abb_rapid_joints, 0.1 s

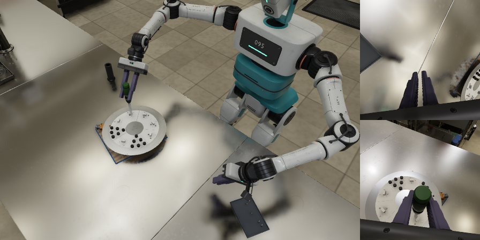R joints 91 59 -95 86 -86 41 -5, 661 -293 194, 62 35 -71, 49 -87 0, 30. L joints 72 49 -78 72 -74 65 58, 585 241 78, 17 -50 -85, 64 -60 48, 10. Torso joints 330. Base. Camera 1029 515 1025, -43 -49 -76, -77 64 1
T_ROB_R: MoveAbsJ [91.3,59.4,-95.0,85.8,-85.8,41.2,-4.7], vmax, fine, tool0;
T_ROB_R: g_MoveTo 30.0;
T_ROB_L: MoveAbsJ [71.6,49.4,-78.0,72.1,-74.4,64.8,57.9], vmax, fine, tool0;
T_ROB_L: g_MoveTo 9.7;
Set_torso [330.4];
Set_base [0.0,0.0,0.0];

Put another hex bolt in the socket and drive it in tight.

T_ROB_R: MoveAbsJ [91.3,59.5,-94.9,86.0,-85.9,41.3,-4.5], vmax, fine, tool0;
T_ROB_R: g_MoveTo 0.3;
T_ROB_L: MoveAbsJ [73.3,49.2,-79.5,70.1,-75.1,68.2,66.1], vmax, fine, tool0;
T_ROB_L: g_MoveTo 9.8;
Set_base [0.0,0.1,0.0];
